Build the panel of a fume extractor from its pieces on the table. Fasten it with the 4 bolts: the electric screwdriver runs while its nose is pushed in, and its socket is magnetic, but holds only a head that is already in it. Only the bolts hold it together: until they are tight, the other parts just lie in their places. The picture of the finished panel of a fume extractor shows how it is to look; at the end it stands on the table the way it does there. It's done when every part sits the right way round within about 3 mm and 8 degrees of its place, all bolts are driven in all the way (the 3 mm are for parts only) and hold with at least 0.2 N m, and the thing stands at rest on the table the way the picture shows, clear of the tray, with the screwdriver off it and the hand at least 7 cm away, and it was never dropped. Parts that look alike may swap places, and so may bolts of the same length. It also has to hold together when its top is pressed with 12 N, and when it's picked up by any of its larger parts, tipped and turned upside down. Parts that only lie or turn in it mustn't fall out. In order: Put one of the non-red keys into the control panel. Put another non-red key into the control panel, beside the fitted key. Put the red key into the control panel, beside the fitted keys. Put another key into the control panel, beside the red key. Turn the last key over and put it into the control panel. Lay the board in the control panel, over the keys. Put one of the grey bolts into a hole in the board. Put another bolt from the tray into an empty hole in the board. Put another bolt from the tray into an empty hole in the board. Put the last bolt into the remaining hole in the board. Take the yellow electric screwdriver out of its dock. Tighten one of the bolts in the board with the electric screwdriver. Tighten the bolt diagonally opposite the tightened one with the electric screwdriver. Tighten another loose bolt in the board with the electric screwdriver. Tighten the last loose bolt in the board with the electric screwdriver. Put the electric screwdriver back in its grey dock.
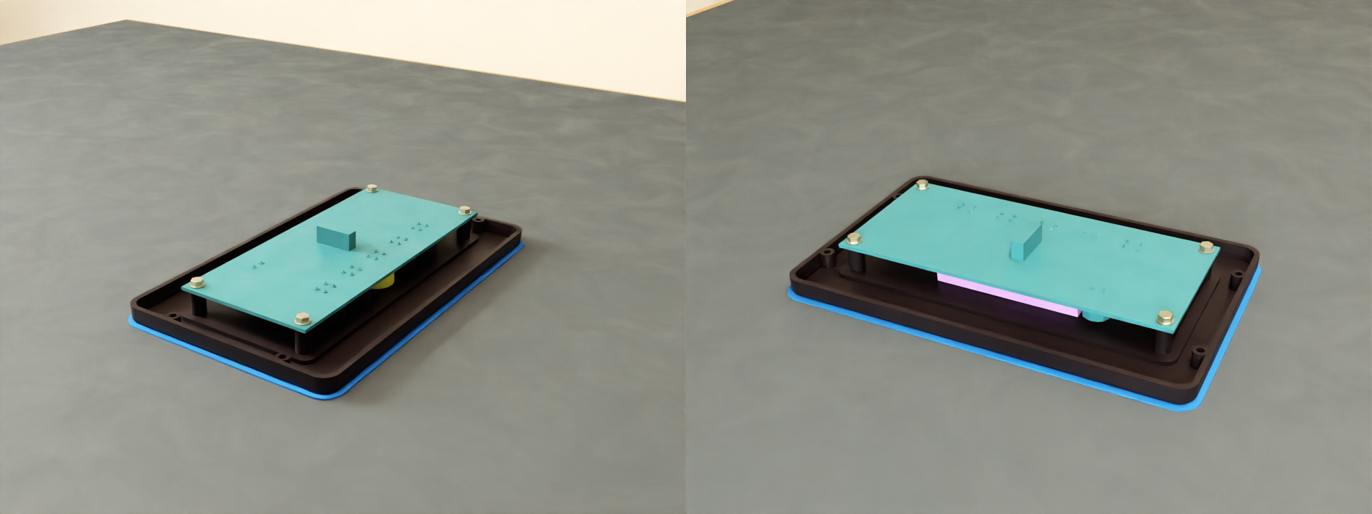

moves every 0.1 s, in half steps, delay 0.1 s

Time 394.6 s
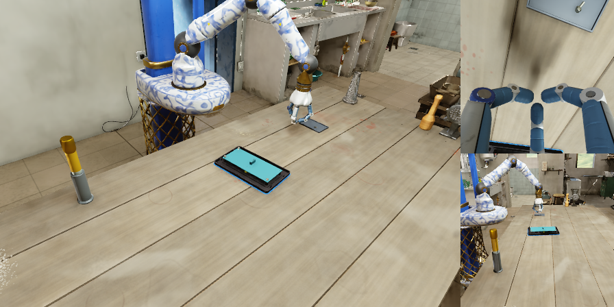C535 R573651534499600500550501413013t500486633i513507633m488507633e519534559

R583506554499560498500
R577504548500554498500
R562500540500546498500
R546498532500536498500
R529500524500524498500
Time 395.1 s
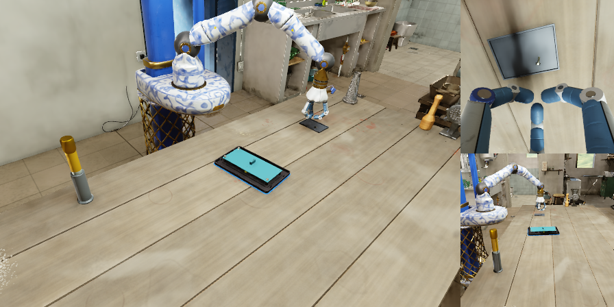C535 R595652549499600501496501400013t500486633i513507633m488507633e529547570

R516500510498514500500
R507500504
hold
hold
hold
hold
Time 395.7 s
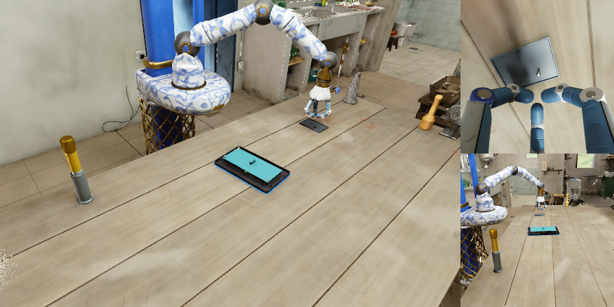C535 R598653551499600500487500401013t500486633i513507633m488507633e531550573

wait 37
R502504500
R504512501500502500500
R506522501500504500500
R510530502500506498500
R512538503500508498500
